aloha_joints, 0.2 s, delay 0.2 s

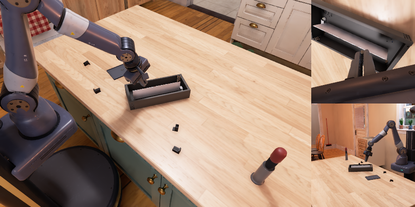R joints 40 28 99 17 35 45, 440 -269 121, 35 -8 -93, -93 11 -36, 6. Torso joints 430. Base. Camera -132 -682 748, 58 35 -74, 53 -85 0
[0.695, 0.495, 1.735, 0.290, 0.604, 0.793, 0.05, 0.430, 0.000, 0.000, 0.000]

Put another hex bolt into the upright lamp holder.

[0.793, 0.554, 1.692, -0.087, 0.502, 0.811, 0.03, 0.430, 0.000, 0.000, 0.000]
